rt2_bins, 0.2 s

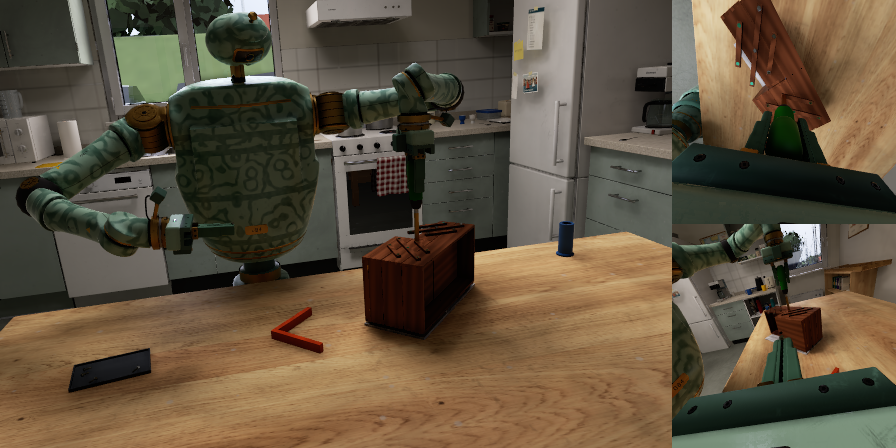R 431 -63 245, -1 100 -8, 100 1 0, 2. L 444 345 298, 0 0 -100, 100 0 0, 35. Base. Camera 1479 -29 538, -94 18 -28, 20 98 -7

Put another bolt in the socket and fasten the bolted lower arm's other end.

0 128 128 128 128 128 128 255 128 128 130 128 128 128 198 128 128 128
